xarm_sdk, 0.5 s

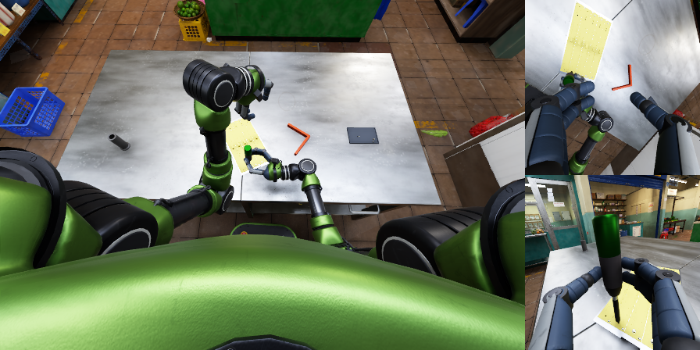R 431 75 894, 49 87 0, 87 -49 -1, 23, tips 0 -21 145, 12 19 146, -12 19 146. L 491 43 1129, 35 -13 -93, 65 -68 34, 50, tips 0 34 145, 12 -33 146, -12 -33 146. Base. Camera 89 3 1577, 36 2 -93, 6 -100 0
right.set_servo_cartesian([430.9, 74.9, 894.3, -55.1, -89.6, -64.3])
right.set_gripper_position(155)
right.move_thumb(0.0, -21.4, 144.9)
right.move_index(11.5, 18.6, 145.7)
right.move_middle(-11.5, 18.9, 145.9)
left.set_servo_cartesian([491.1, 42.5, 1128.7, 159.7, -9.0, 47.1])
left.set_gripper_position(336)
left.move_thumb(0.0, 33.9, 145.3)
left.move_index(11.5, -33.0, 146.3)
left.move_middle(-11.5, -32.9, 146.4)
base.move(0.0, 0.0, 0.0)

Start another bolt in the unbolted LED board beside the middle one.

right.set_servo_cartesian([432.0, 74.8, 892.5, -54.9, -89.6, -64.4])
right.set_gripper_position(55)
right.move_thumb(0.0, 0.3, 136.0)
right.move_index(11.5, 1.4, 139.0)
right.move_middle(-11.5, 1.9, 139.9)
left.set_servo_cartesian([490.8, 42.3, 1128.8, 159.7, -9.0, 47.1])
left.move_thumb(0.0, 33.8, 144.9)
left.move_index(11.5, -33.3, 146.3)
left.move_middle(-11.5, -32.1, 146.6)
